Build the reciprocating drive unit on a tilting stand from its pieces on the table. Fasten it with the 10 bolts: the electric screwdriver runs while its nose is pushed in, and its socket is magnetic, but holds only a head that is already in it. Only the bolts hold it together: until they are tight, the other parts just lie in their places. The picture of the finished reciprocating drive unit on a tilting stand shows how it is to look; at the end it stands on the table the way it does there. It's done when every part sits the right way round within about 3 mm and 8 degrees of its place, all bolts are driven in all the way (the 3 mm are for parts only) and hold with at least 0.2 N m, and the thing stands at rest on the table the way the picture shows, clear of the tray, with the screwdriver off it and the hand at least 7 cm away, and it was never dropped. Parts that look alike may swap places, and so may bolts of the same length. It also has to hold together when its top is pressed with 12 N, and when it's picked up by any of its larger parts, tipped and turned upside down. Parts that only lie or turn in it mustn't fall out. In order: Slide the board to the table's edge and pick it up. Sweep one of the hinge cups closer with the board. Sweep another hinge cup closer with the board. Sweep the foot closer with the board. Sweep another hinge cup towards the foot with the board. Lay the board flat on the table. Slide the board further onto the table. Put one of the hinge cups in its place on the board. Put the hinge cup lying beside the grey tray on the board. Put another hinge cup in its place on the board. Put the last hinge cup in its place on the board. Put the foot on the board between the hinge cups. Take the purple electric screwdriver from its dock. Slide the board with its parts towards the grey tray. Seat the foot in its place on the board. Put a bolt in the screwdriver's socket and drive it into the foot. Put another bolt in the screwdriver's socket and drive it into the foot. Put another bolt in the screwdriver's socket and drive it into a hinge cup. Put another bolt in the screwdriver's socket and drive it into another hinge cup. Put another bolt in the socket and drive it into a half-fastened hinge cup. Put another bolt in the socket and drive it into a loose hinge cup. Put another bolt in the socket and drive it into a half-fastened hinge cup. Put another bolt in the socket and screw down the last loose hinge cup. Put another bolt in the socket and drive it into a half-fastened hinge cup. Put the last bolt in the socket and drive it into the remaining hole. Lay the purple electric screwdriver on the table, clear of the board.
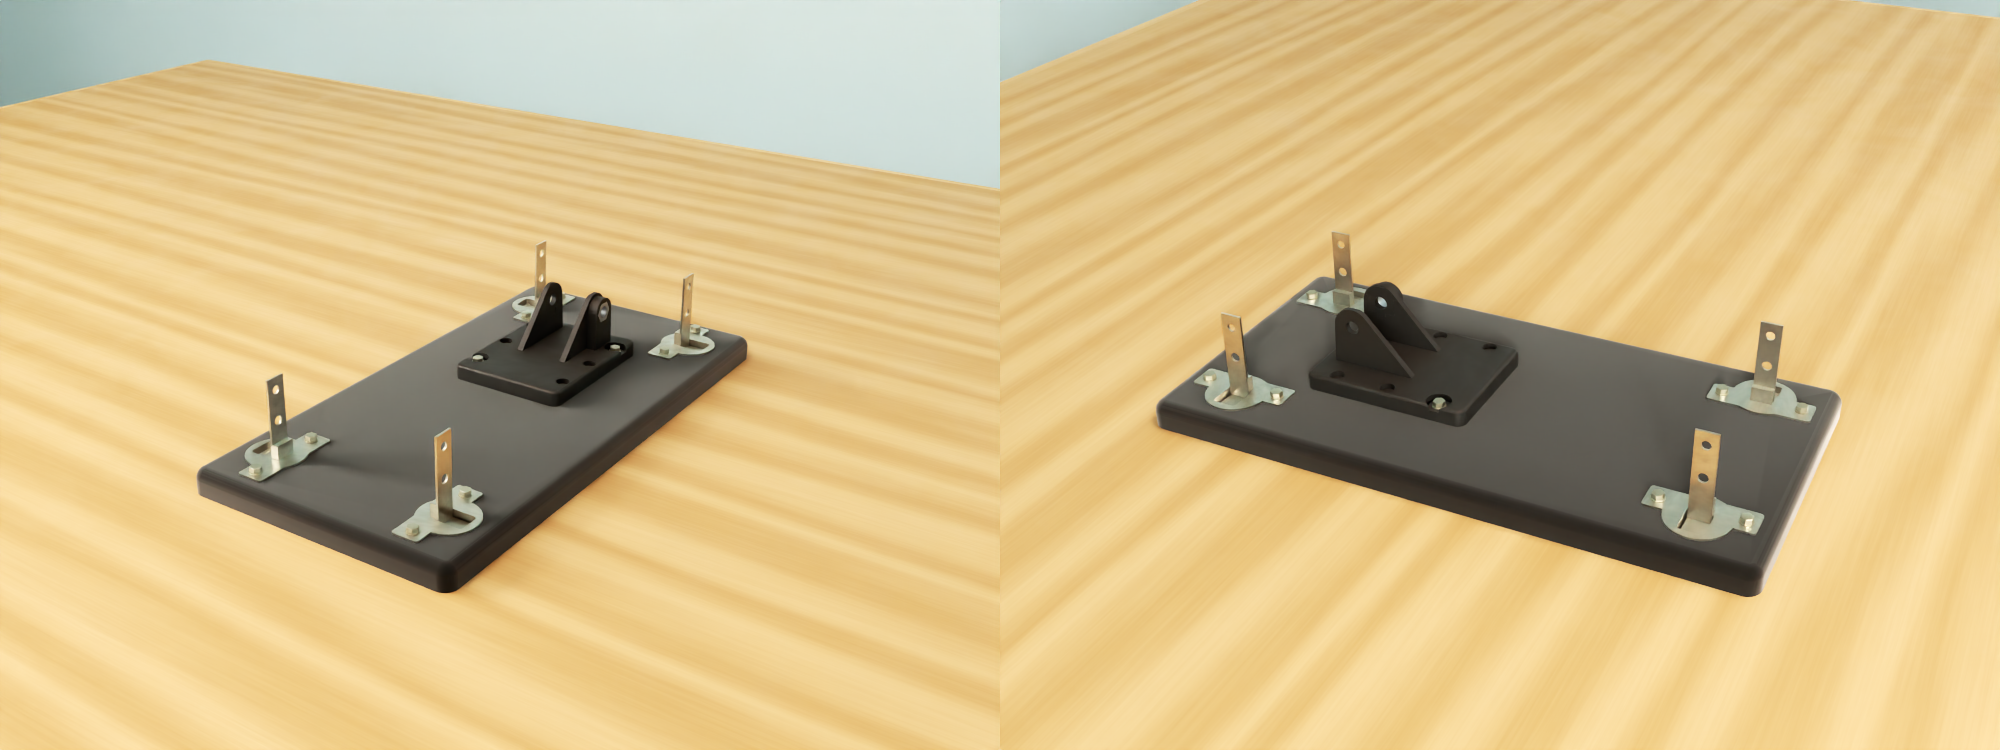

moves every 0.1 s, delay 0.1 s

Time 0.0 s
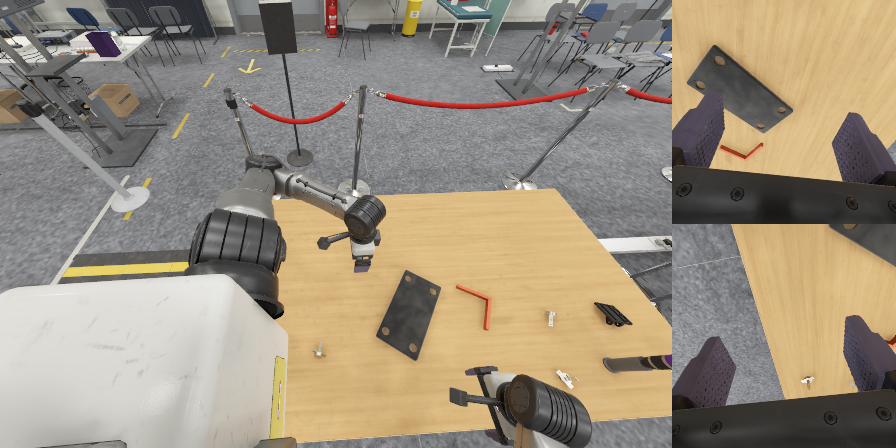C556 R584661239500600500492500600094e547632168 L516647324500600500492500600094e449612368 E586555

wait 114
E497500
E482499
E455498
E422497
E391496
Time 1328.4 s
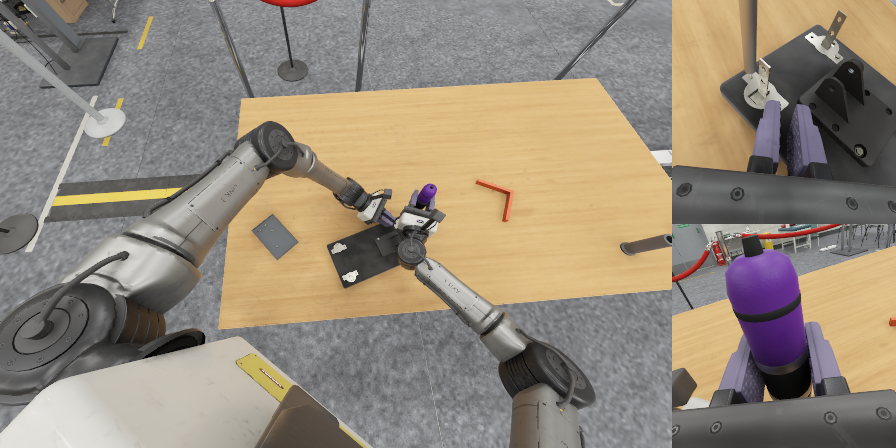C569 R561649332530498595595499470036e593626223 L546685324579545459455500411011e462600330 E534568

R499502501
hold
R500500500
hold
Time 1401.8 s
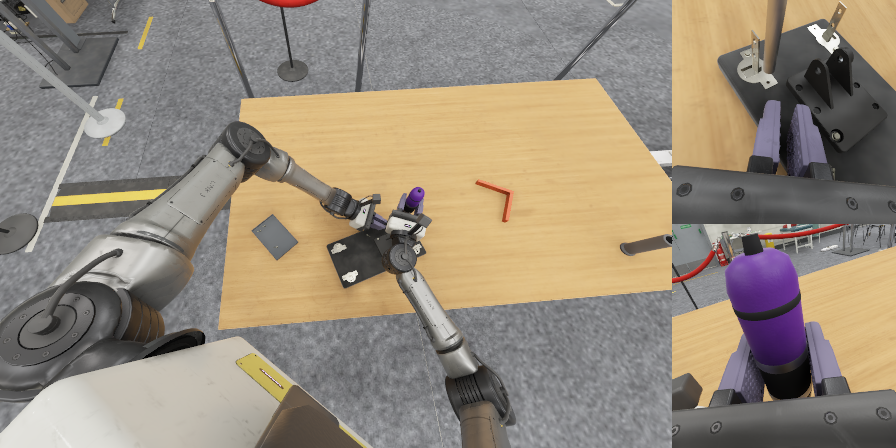C569 R552647328530497595595499470036e574649210 L539685322585545474471500404011e446604332 E534568

hold
hold
hold
hold
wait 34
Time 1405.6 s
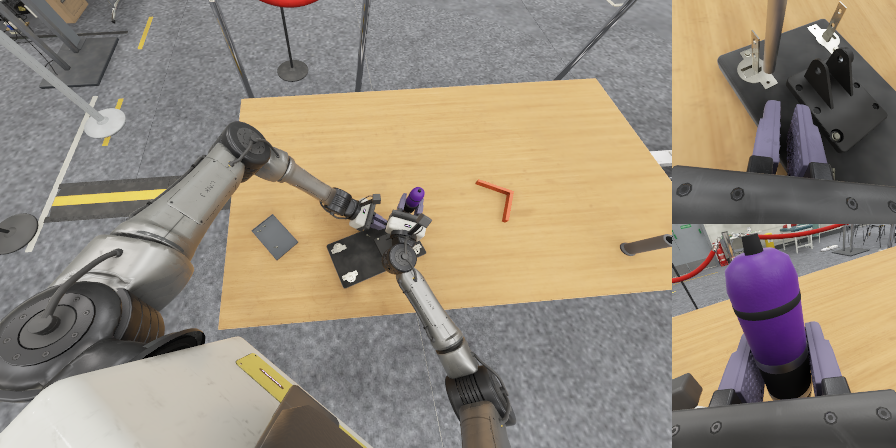C569 R552647328530497595595499470036e574649210 L539685322585545474471500404011e446604332 E534568

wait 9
R500498500 L498504498
R500496500 L498502498
R500490500 L498496498
R500485499 L498490499500500501529
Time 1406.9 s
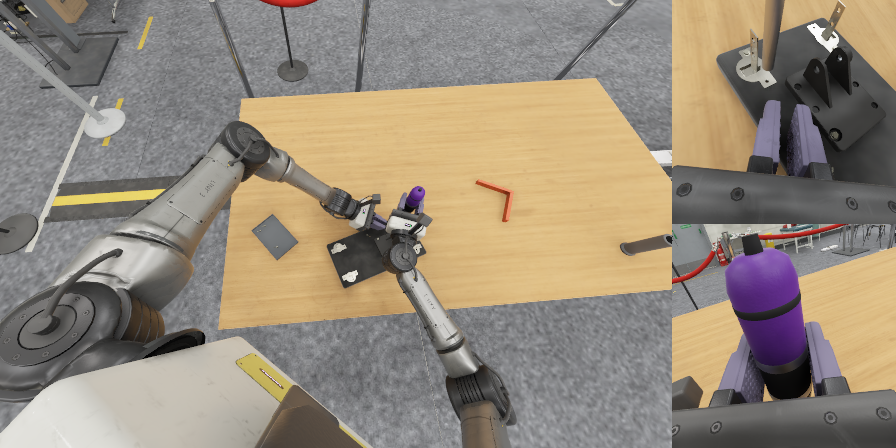C569 R552645328530498595595499470036e574648210 L538685321585546474471499404011e445603333 E534568

R502481499 L497484501
R506479497 L493482503
R512479493 L484489504
R519481487 L475500505
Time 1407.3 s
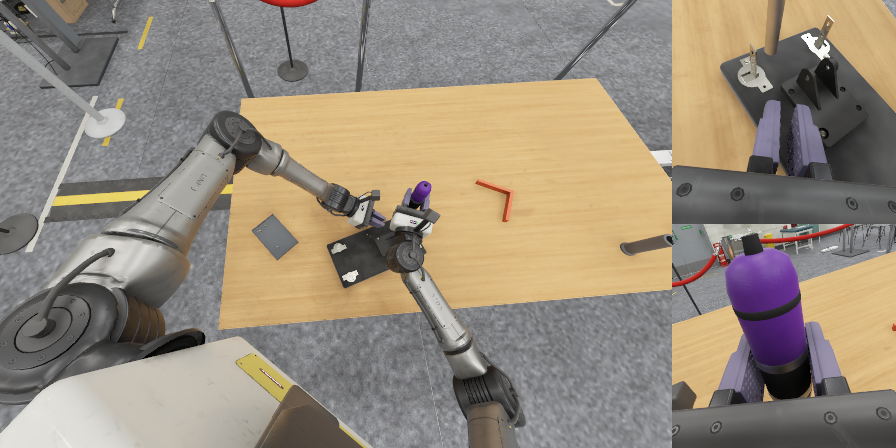C569 R555637326530498595595499470036e579646210 L535679323585546474471500404019e440598335 E534568

R527484482 L469510504
R533486478 L468515504
R534488478 L474514504
R531490480 L483510504
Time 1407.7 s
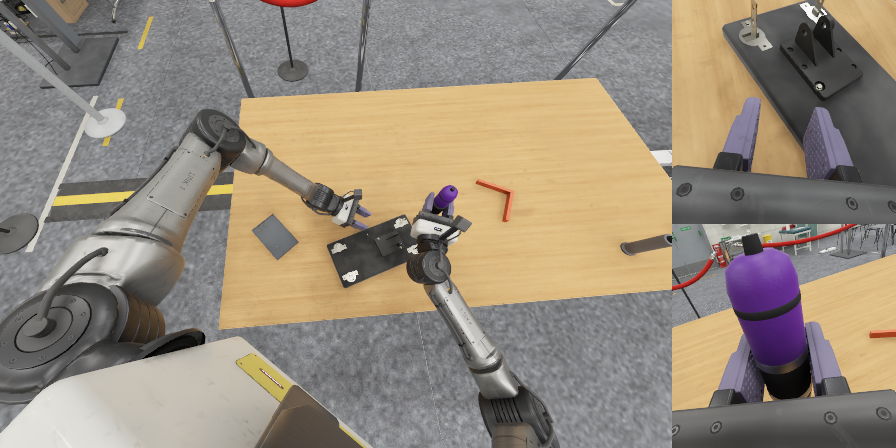C569 R568631318530498595595499470036e590641200 L522684324585546474471499404040e432599335 E534568

R523493485 L492505503
R515495490
R508497495
hold
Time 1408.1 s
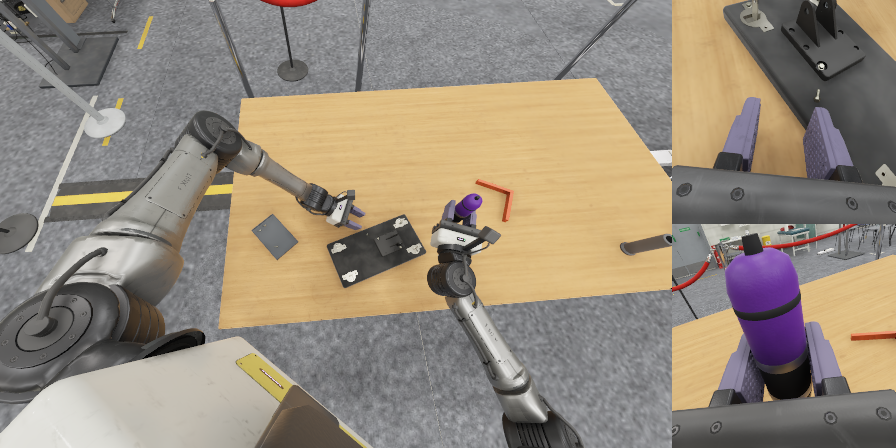C569 R575628313530498595595499470036e595638194 L520685325585546474471499404040e431599335 E534568

R500499500
hold
hold
hold
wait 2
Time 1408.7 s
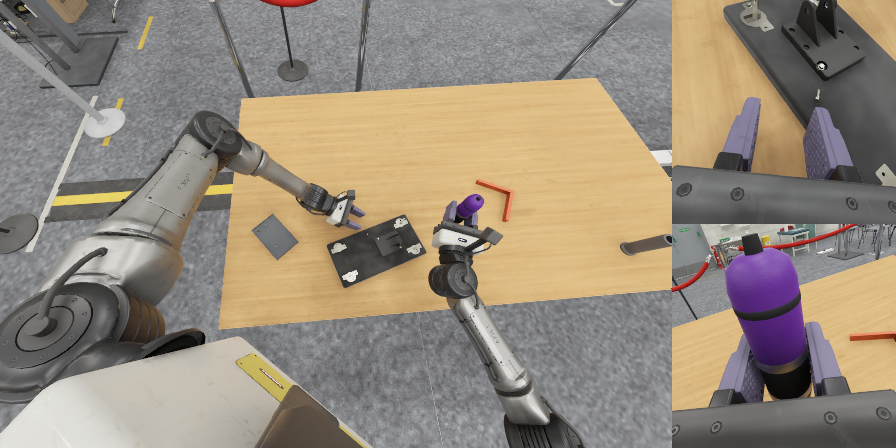C569 R575628313530498595595499470036e595638194 L520685325585546474471499404040e431599335 E534568

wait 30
R499499500500499500500 L502498501499499499471
R495498500500497500500 L507494501496496497500
R489497499500493500500 L514487503492492495500
R482496497501488500500 L521479505487486492500
R477494496501484500500 L527473509481480488500
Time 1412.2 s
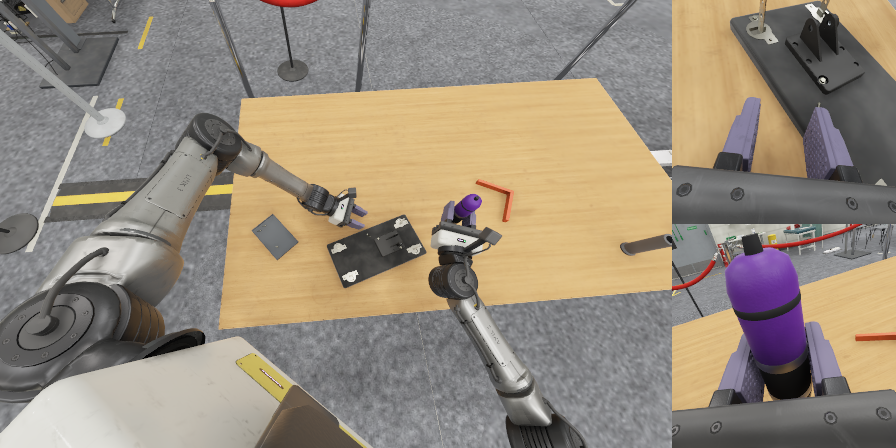C569 R572628312525498597597499475036e596637194 L523682326588541476476494403039e431601334 E534568

R473493496500482500500 L530470513477476486500
R472493496500481500500 L529470519476473486500
R470493496500480500500 L525472524475471487500
R470493495500480500500 L517478527474470489500
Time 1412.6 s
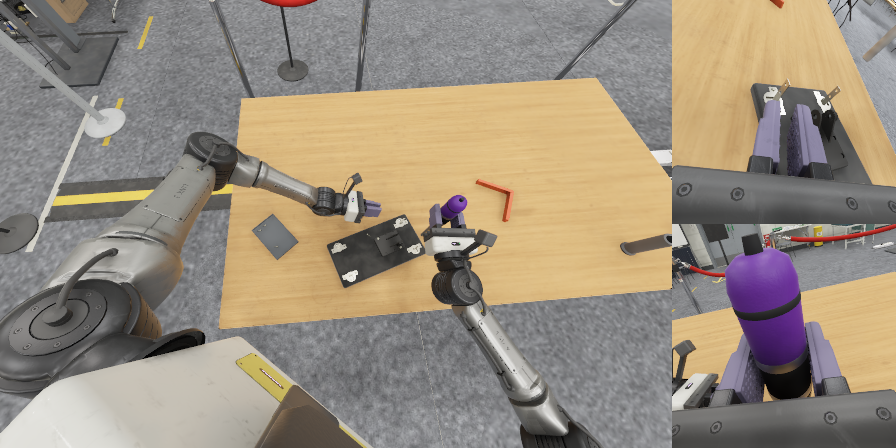C569 R560625310496497600600499504036e601631192 L536668333598517503510461409011e425615328 E534568

R471493494500480500500 L510484528475471490500
R473493494500481500500 L505490527475471492500
R475493496500483500500 L501497526473471495500e508506497
R479494497500486500500 L497504523472472497500
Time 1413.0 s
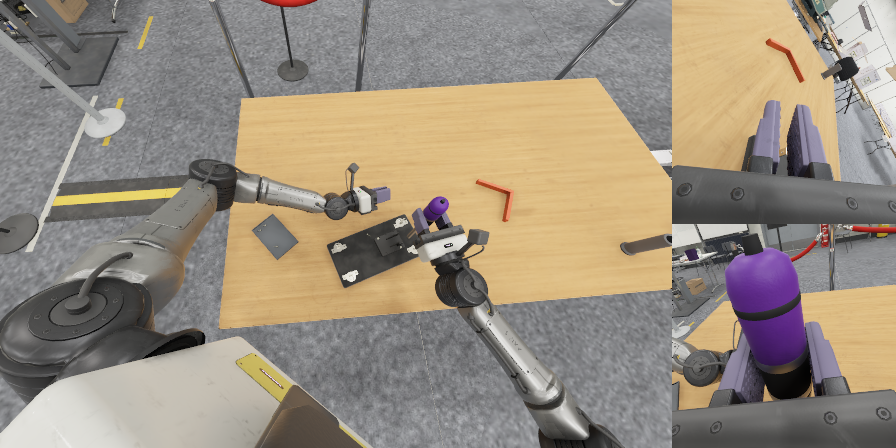C569 R547623307468497595595499532036e605626195 L540662344591513540536428441011e425623323 E534568

R486496499500490500500 L493510519471473499500
R492497499500494500500 L491515511470474501500
L489519504469476503500
L488521497467478505500e509494505
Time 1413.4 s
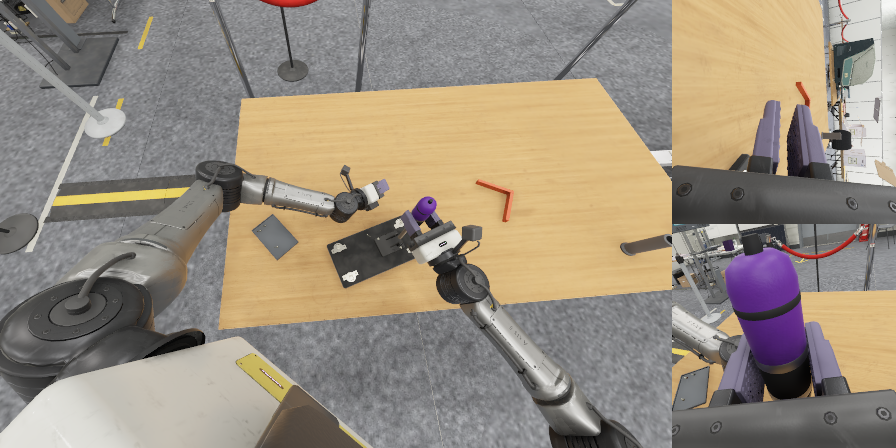C569 R542621307456497590590499544036e607623196 L537667351570535562548413495011e429623323 E534568

L488522489466481506500
L488522480465484506500
L489521470463487506500
L491516462462490507500
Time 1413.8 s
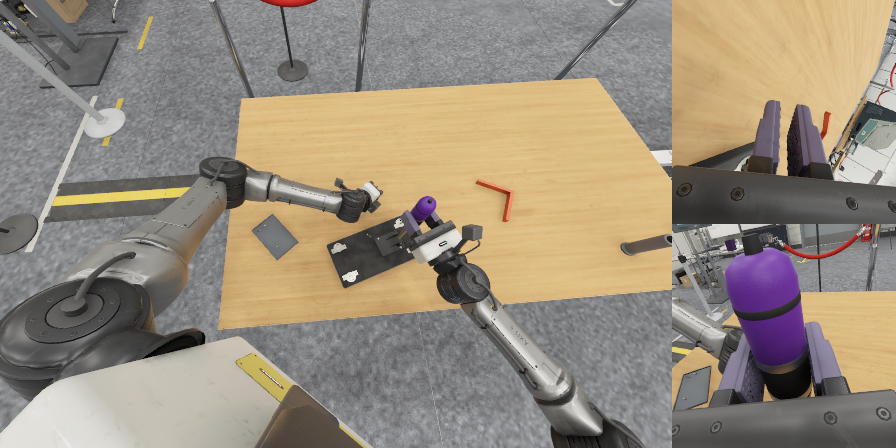C569 R542621307456497590590499544036e607623196 L531677345550570551549429550011e431621325 E534568

L493509457462493506500
L495502455462496505500
L496498454464498504500
L498497459469500502500
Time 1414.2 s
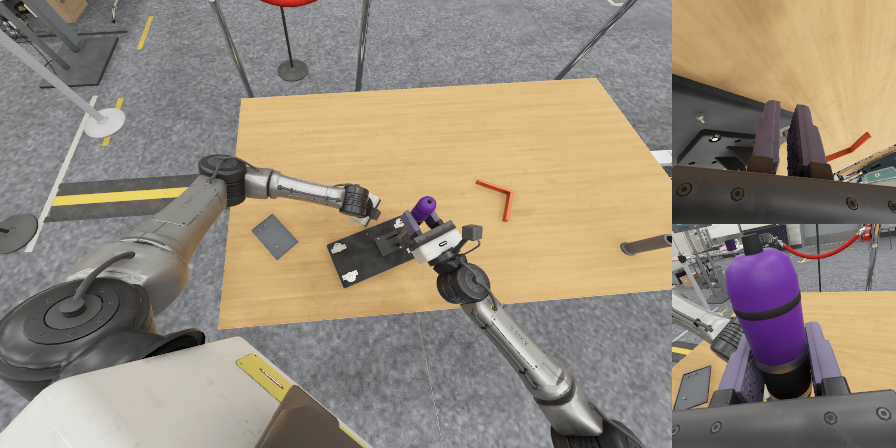C569 R542621307456497590590499544036e607623196 L529680327540591509547472584011e431620326 E534568

L500500469476501501500
L501505481484501500500e502503498
L501511491492500500500
L500513497
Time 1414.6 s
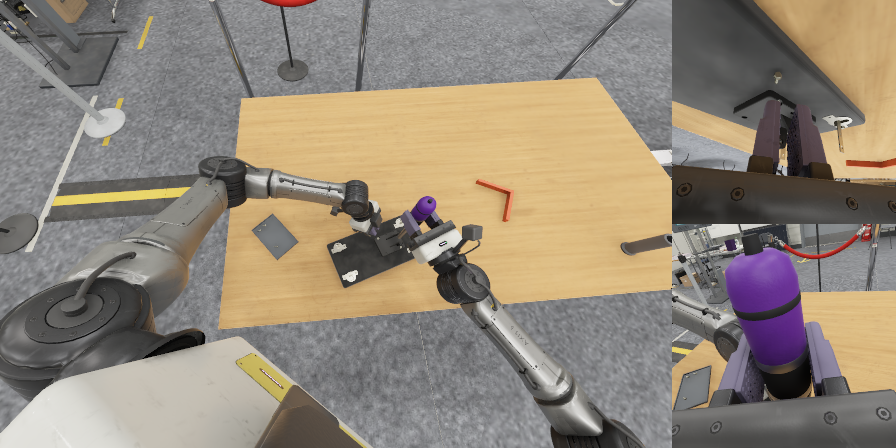C569 R542621307456497590590499544036e607623197 L528681315539590480548499588011e432621325 E534568

L500511499
L500507500
hold
hold
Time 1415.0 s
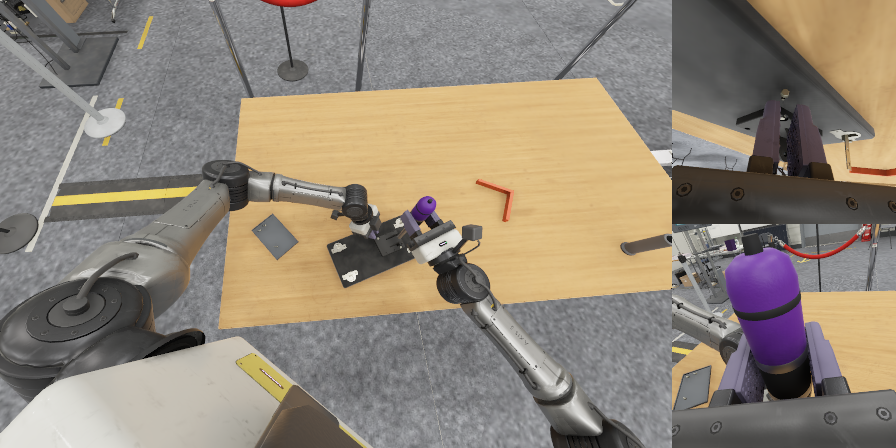C569 R542621307456497590590499544036e607623197 L528685314538590479548500588011e432623324 E534568

hold
hold
hold
hold
hold
L500500500
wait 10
L500501499
L500502498499502499500
L500503497
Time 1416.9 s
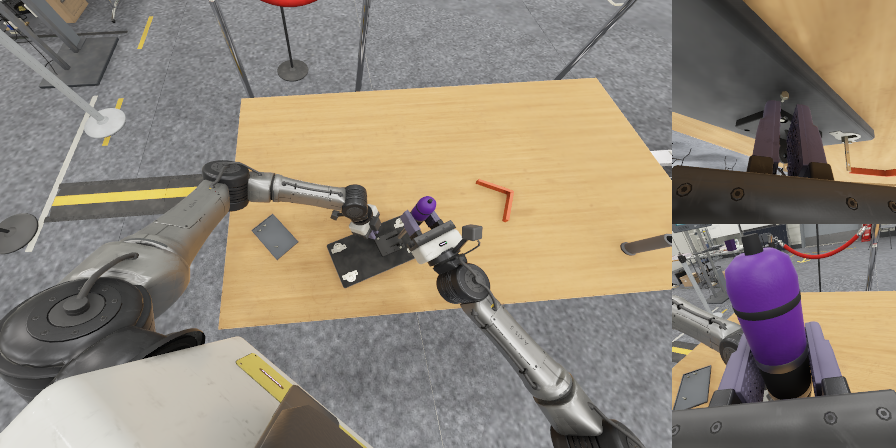C569 R542621307456497590590499544036e607623196 L528685314538590479548500588011e432623324 E534568

L499504499500501500500
L499504500
L500504500500501500500
L500503500
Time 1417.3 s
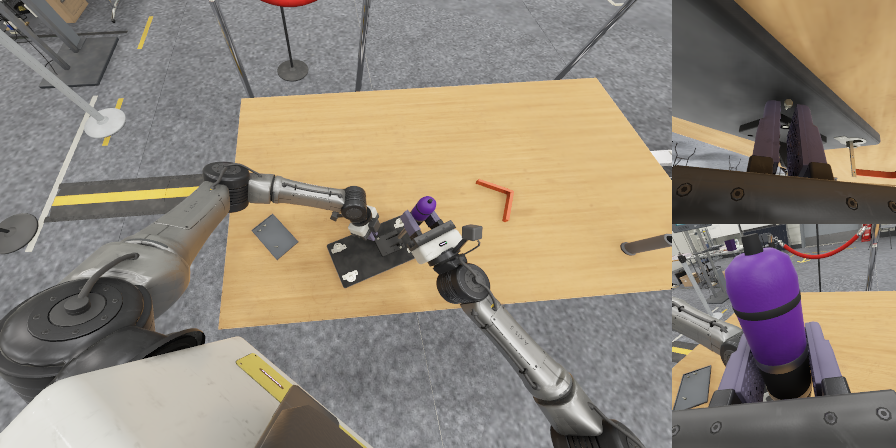C569 R542621307456497590590499544036e607623196 L528687314538590478550500587011e432624323 E534568

hold
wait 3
L501500500500500500497
hold
hold
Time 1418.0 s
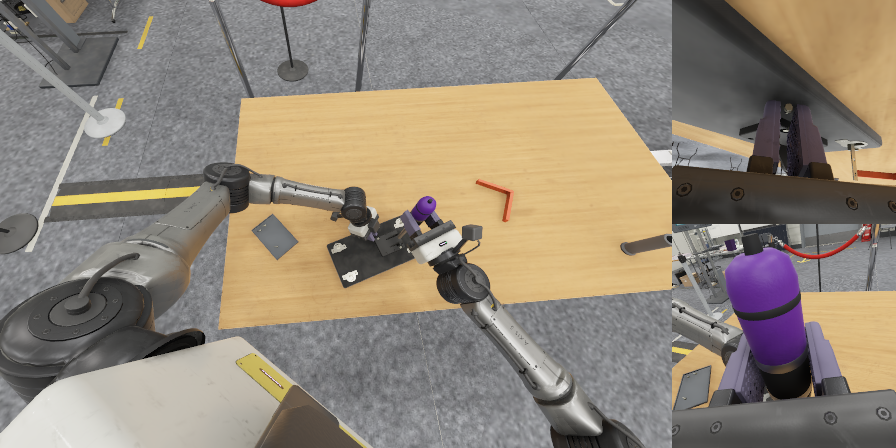C569 R542621307456497590590499544036e607623196 L528688313538590477550500587011e432624323 E534568

L500500501
L500500501500500500497
hold
hold
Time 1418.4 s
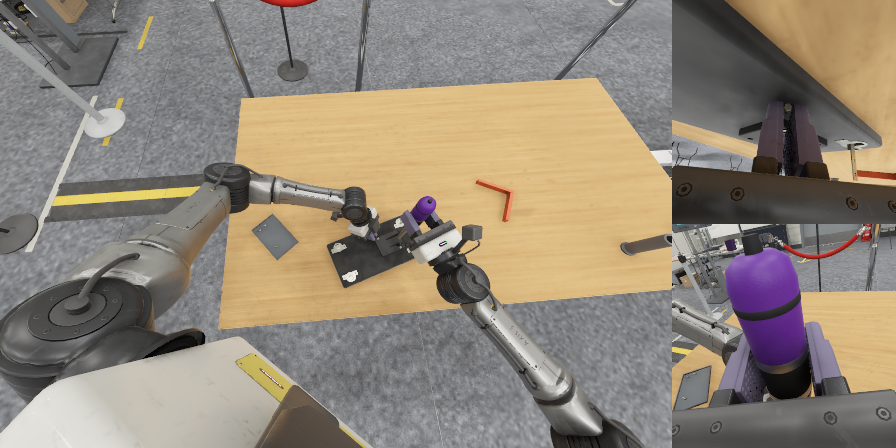C569 R542621307456497590590499544036e607623196 L528688314538590477550500587006e432624323 E534568

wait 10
L500498500
L500493500
L500486500
L500480501
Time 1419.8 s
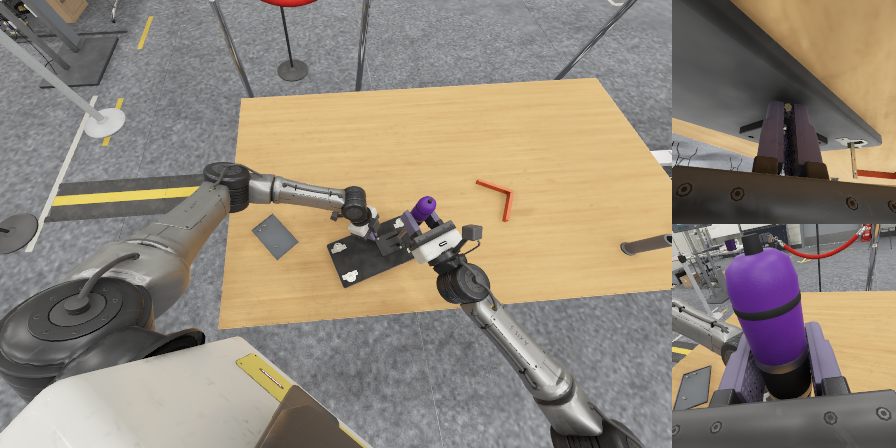C569 R542621307456497590590499544036e607623196 L528686313538590477550500587006e432623324 E534568

L500476501
L499476500
L495479496
L484486488
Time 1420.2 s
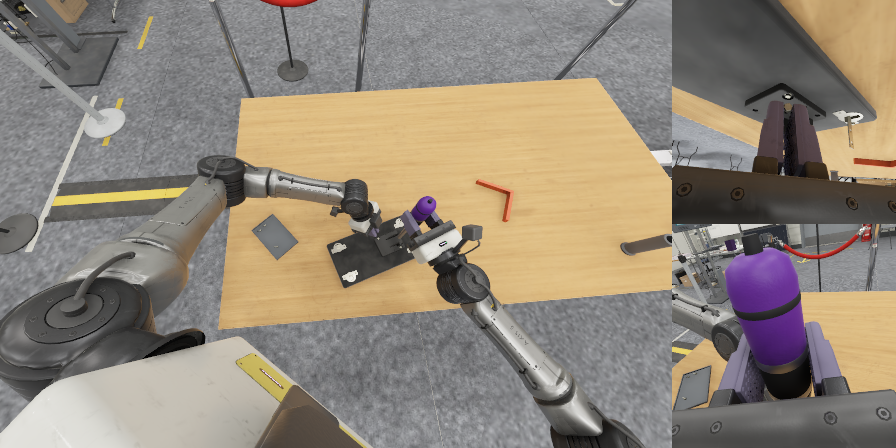C569 R542621307456497590590499544036e607623196 L528676313538590478550500587006e430619326 E534568

L474495482
L474505481
L482513486
L492520492e494505496
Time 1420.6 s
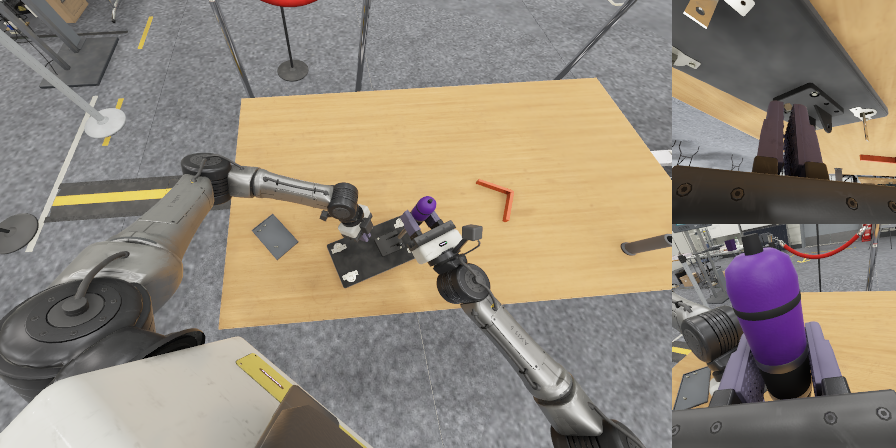C569 R541621307456497590590499544036e607623196 L518675306538590478550500587006e420619325 E534568

L498524497
L500523500
L500519500
L500513501
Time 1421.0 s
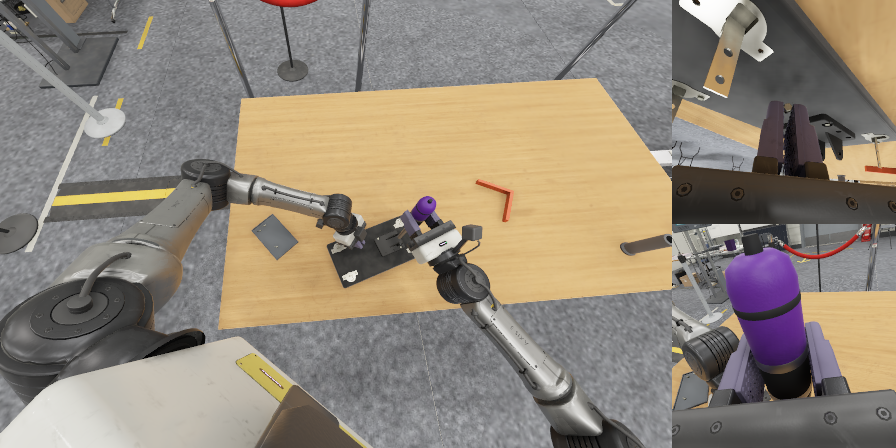C569 R542621307456497590590499544036e607623196 L517685305538590477550501587006e421623323 E534568

L500508501
L500504501
hold
hold
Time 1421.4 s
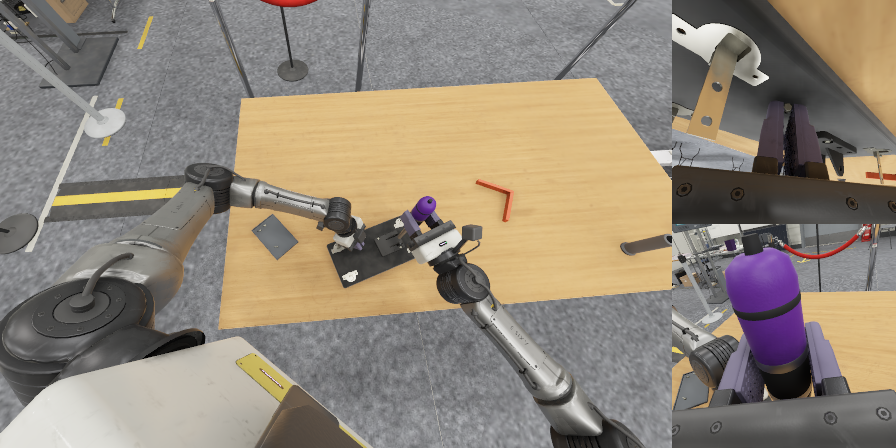C569 R542621307456497590590499544036e607623196 L517688305538590477550500586006e421624322 E534568

L501500500
hold
hold
L500500500500500500506
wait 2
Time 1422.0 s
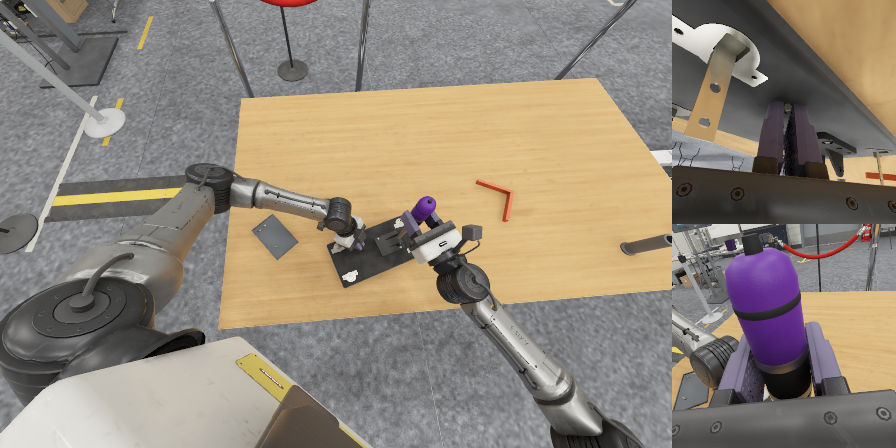C569 R542621307456497590590499544036e607623196 L517688305538590477550500586006e422624322 E534568

hold
L500500501
hold
hold
hold
hold
hold
hold
L500500500
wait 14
L500497500
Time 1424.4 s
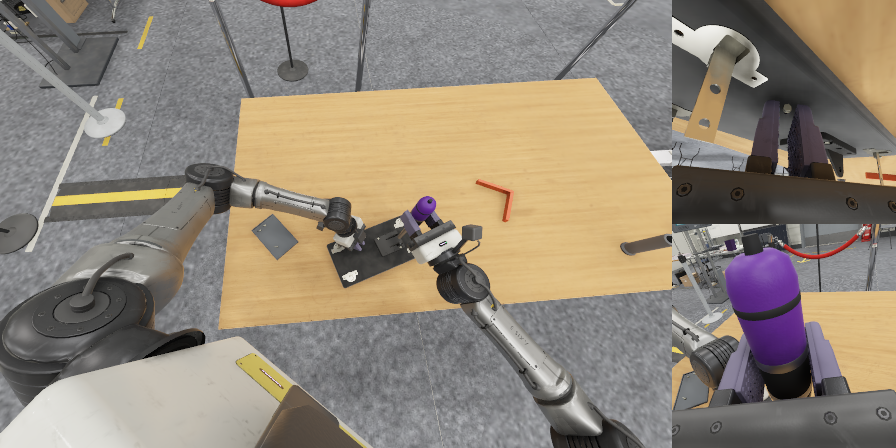C569 R542621307456497590590499544036e607623196 L517688305538590477550500586012e421624322 E534568

L500494501
L501489501
L501484501
L501481500
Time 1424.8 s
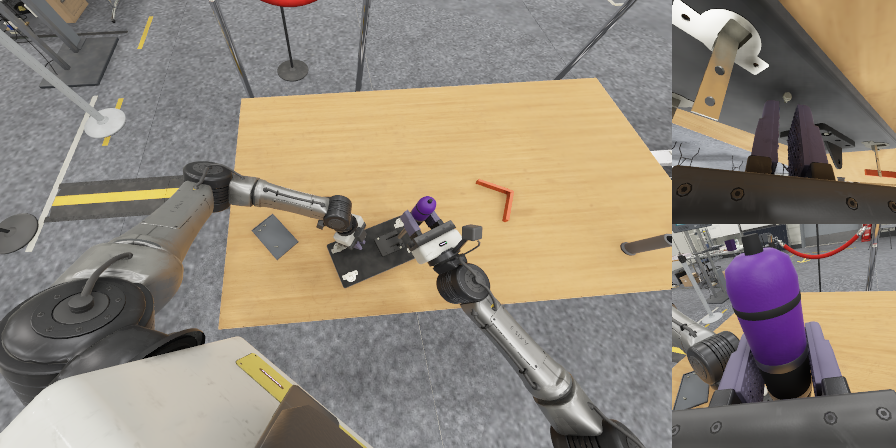C569 R542621307456497590590499544036e607623196 L517683305538590477550500587012e421622323 E534568

L501482499
L501486499
L500490500
L500494500
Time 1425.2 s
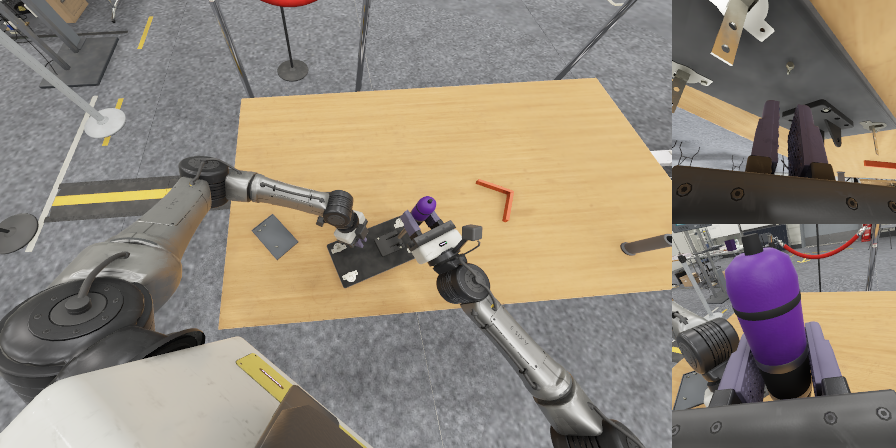C569 R542621307456497590590499544036e607623196 L517678305538590478550500587012e420620324 E534568

hold
hold
hold
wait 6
L500501501501499502503
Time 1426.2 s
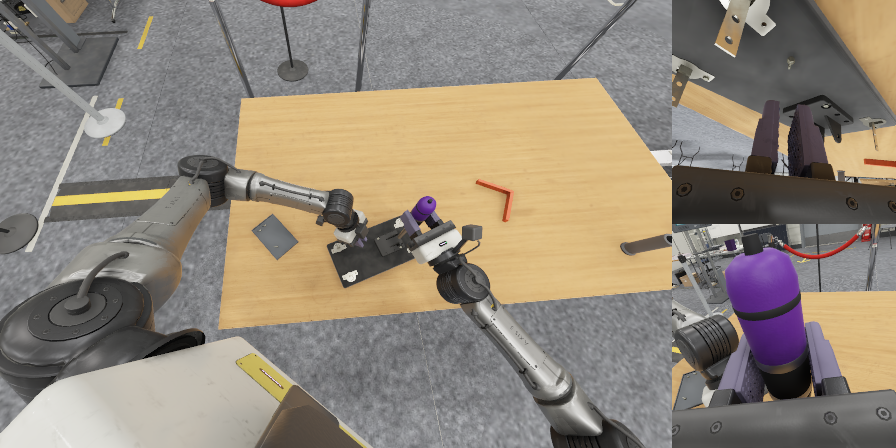C569 R542621307456497590590499544036e607623196 L517677305538590477550500586012e420619325 E534568

L501502501503499506500
L502503499507499511500
L504505499510499516495
L504509499511499519500
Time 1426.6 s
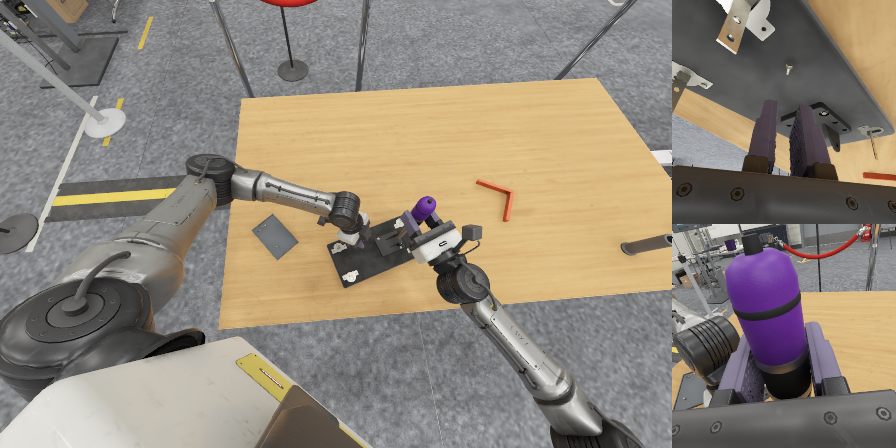C569 R542621307456497590590499544036e607623196 L517678305528595484549500587015e425619325 E534568

L503512500510499517500
L502515499507499512505
L500517499503500507500
L499515500501500503500
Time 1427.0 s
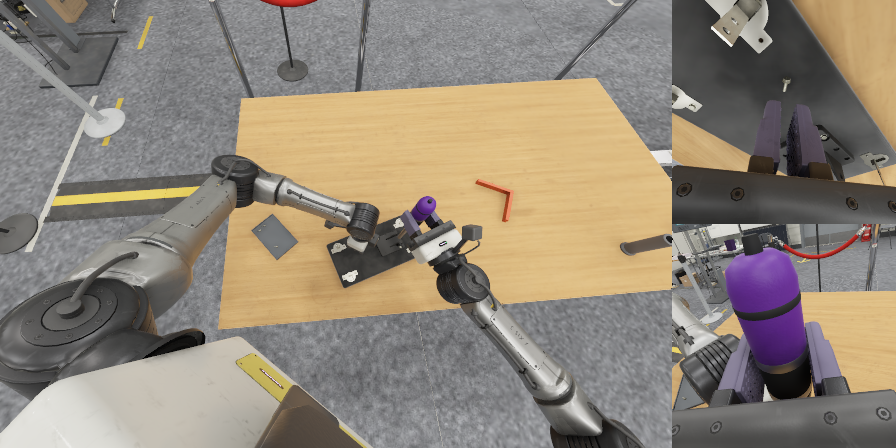C569 R542621307456497590590499544036e607623196 L519683304506600496548500588010e438620325 E534568

L499510501
L500505500
hold
hold
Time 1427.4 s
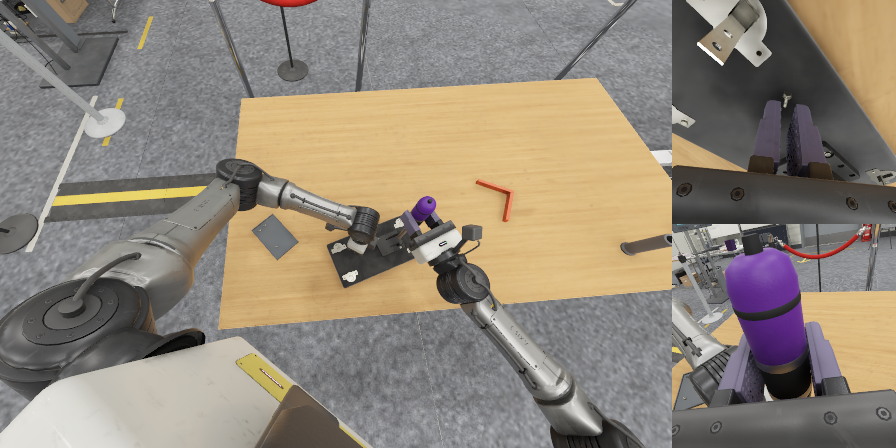C569 R542621307456497590590499544036e607623196 L518687304505600497548500588010e439622324 E534568

hold
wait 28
Re504493503
Re507487506
Re508484507
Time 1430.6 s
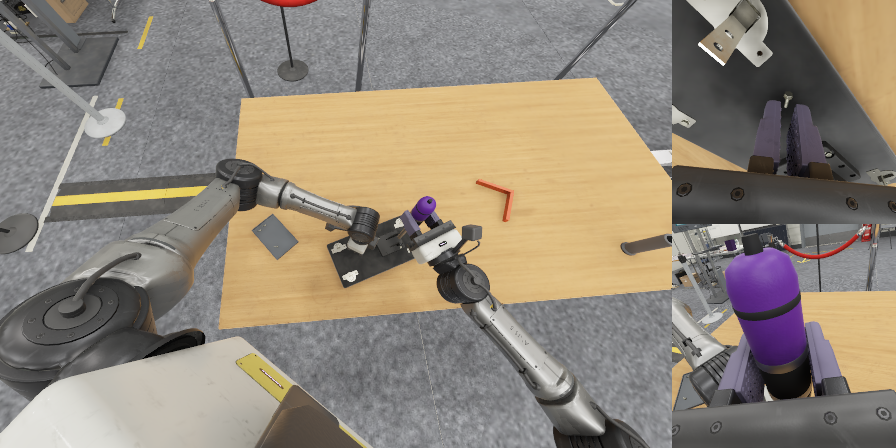C569 R542621307456497590590499544036e607622197 L518687304505600497548500588010e439622324 E534568

Re508483507
Re509481508
Re509479510
Re509476512
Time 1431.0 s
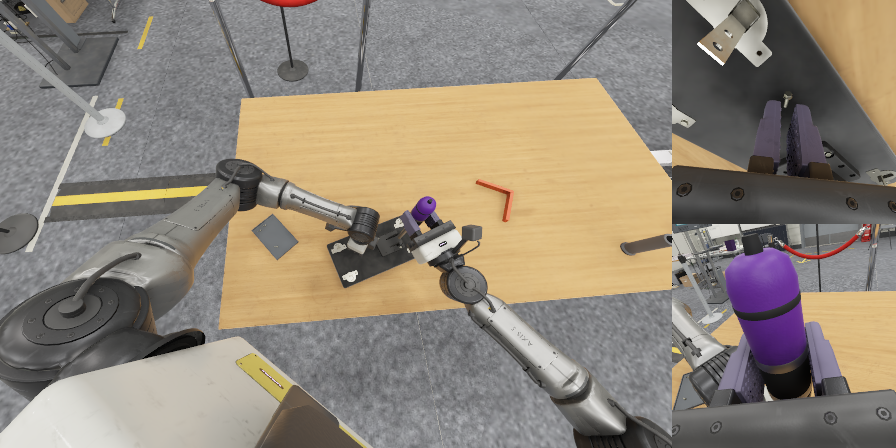C569 R542621307456497590590499544036e611615200 L518687304505600497548500588010e439622324 E534568

Re509472514
Re508469516
Re507467518
Re505466520
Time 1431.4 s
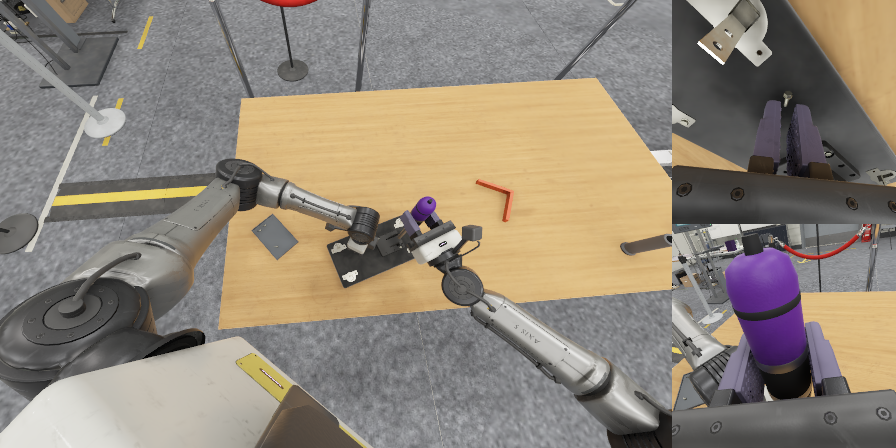C569 R542621307456497590590499544036e616600207 L518687304505600497548500588010e439622324 E534568

Re503464521 Le501497501
R500499501e500462523
Re499468520
hold
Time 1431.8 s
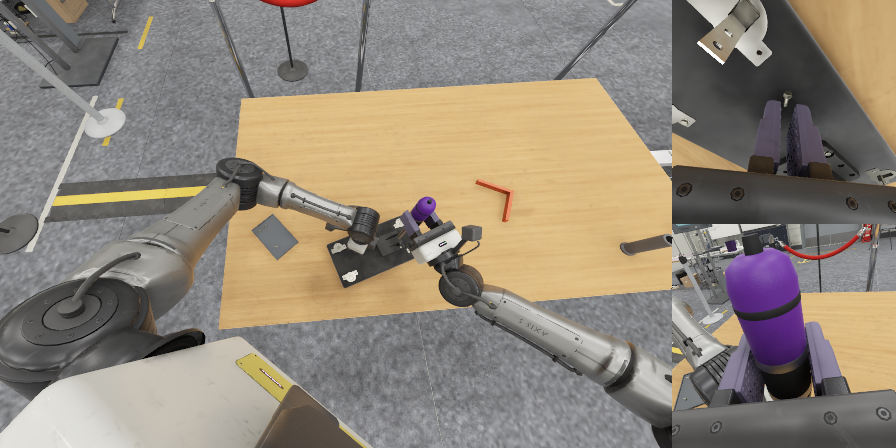C569 R542621307456497590590499544036e616589214 L519687305505600497548500588010e439622324 E534568

hold
hold
hold
hold
hold
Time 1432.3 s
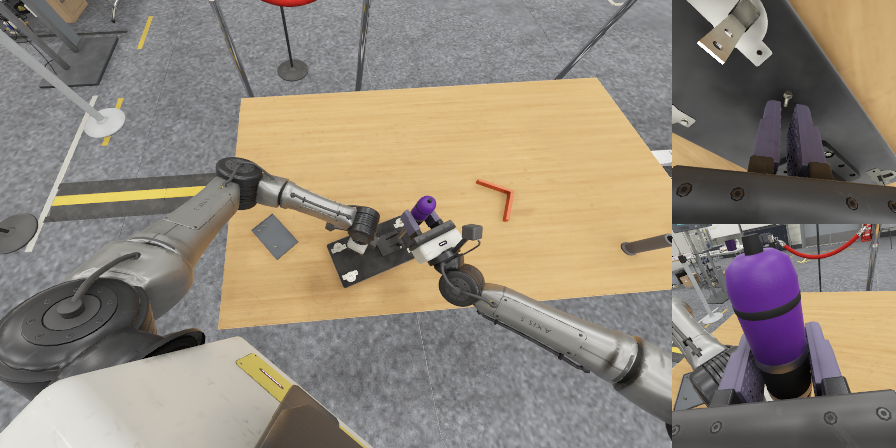C569 R542620307456497590590499544036e616584216 L518687305505600497548500588010e439621324 E534568

R503499499
R508499497
R515499493
R521500489e508496480
R524500488
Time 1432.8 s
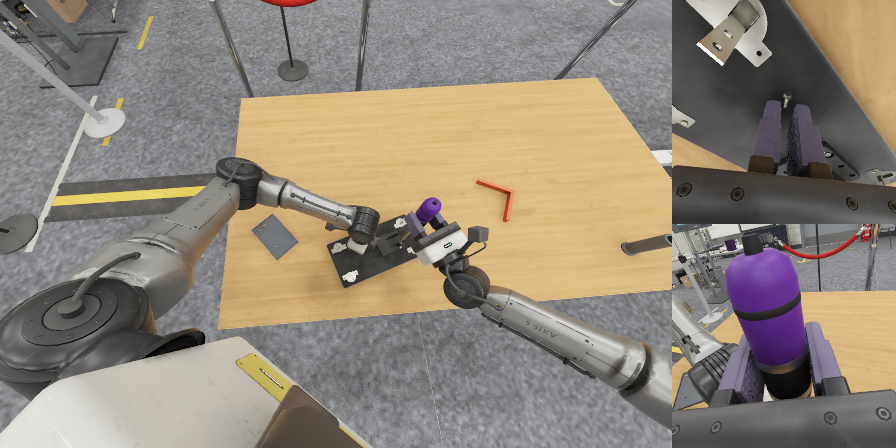C569 R546620305456497590590499544036e619583210 L518687305505600497548500588010e439622324 E534568

R521499491
R515498494
L500500501
hold
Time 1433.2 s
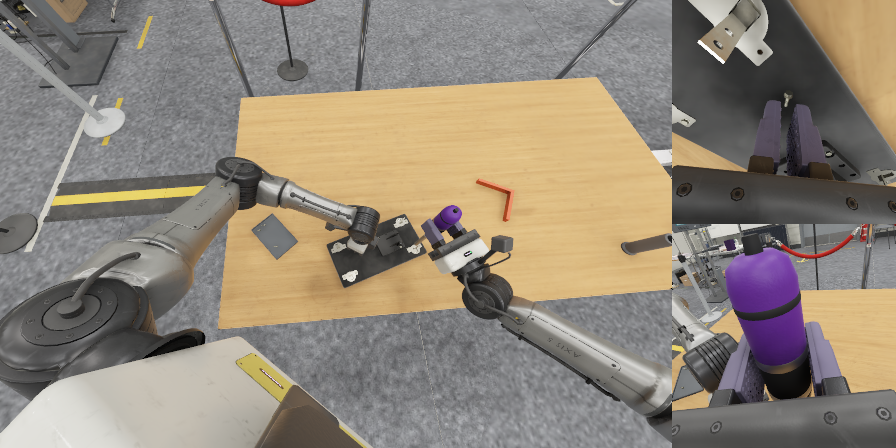C569 R556617299457497590590499543036e622579202 L521683303505600497548500588010e442618324 E534568

R500499501
hold
hold
hold
hold
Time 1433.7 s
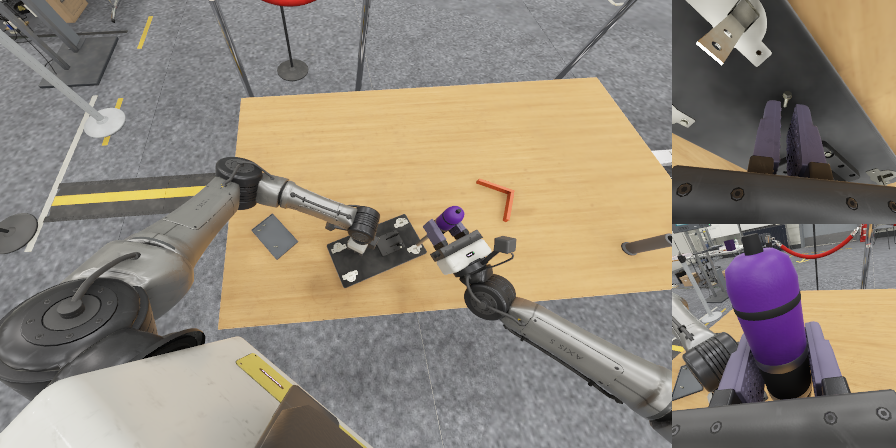C569 R556617299457497590590499543036e622579201 L521683303505600497548500587010e442618324 E534568

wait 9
L502501499501498500500
L504502498501496500500
L503502498
L501500500500499500500
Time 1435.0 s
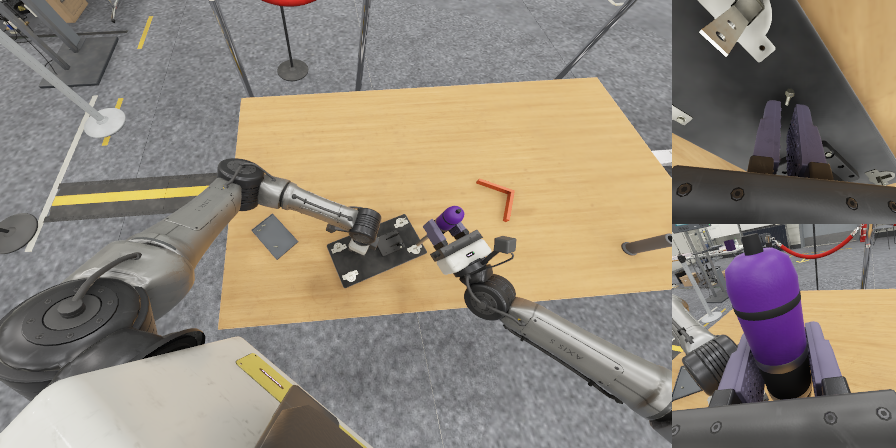C569 R556617299457497590590499543036e622579202 L522684302505600498545500589010e443619323 E534568

hold
hold
L500500500
L500501500
L500503500
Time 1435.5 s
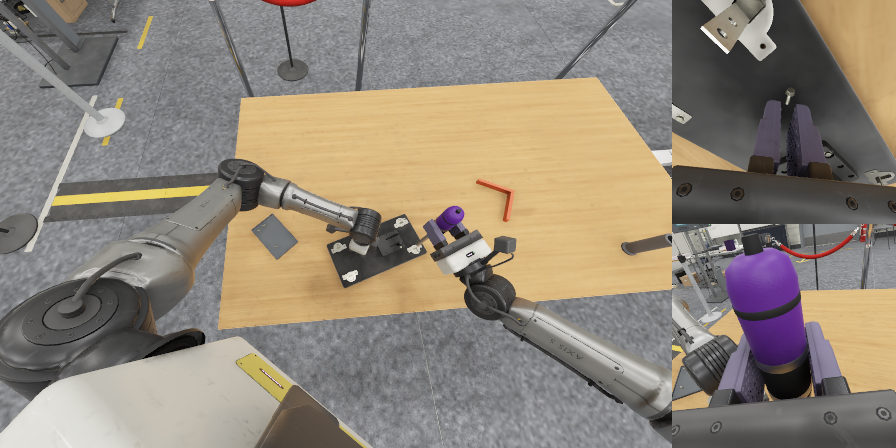C569 R556617299457497590590499543036e622579202 L521684302505600498545500589010e443619323 E534568

L500504500
L500504500
L500504500
L500503500
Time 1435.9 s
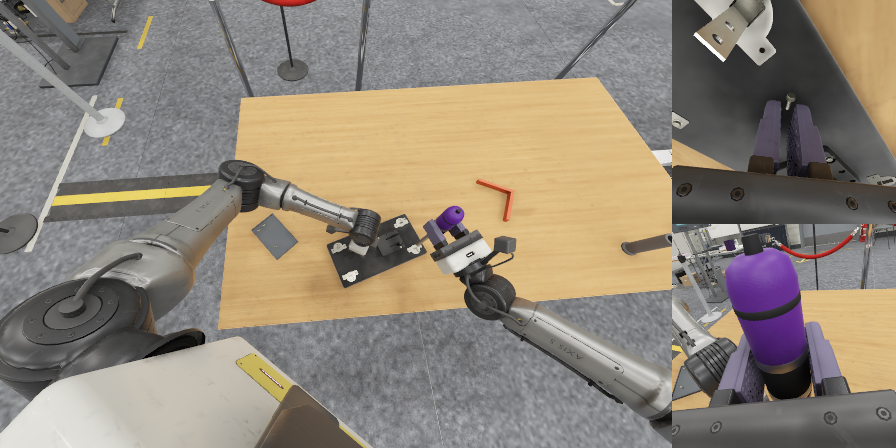C569 R556617299457497590590499543036e622579202 L521686302505600498545500589010e443620322 E534568

L500502500
L500500500
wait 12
L500500501500500500490
hold
hold
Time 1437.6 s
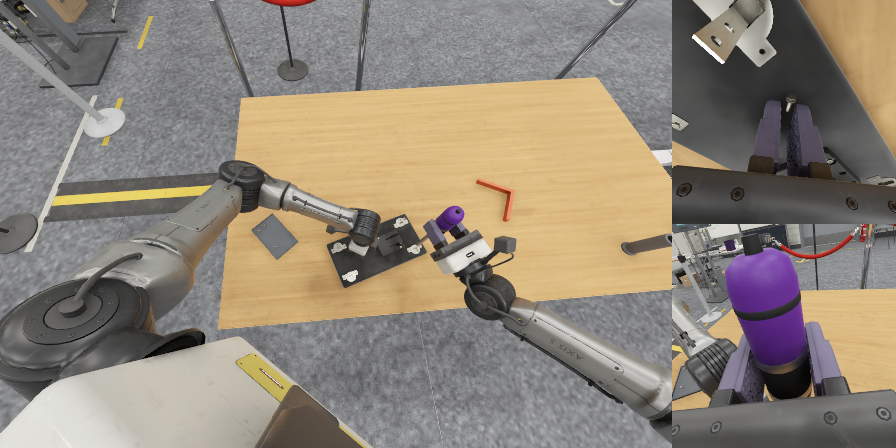C569 R556617299457497590590499543036e622579202 L521686302505600498545500589010e443620322 E534568

hold
hold
hold
hold
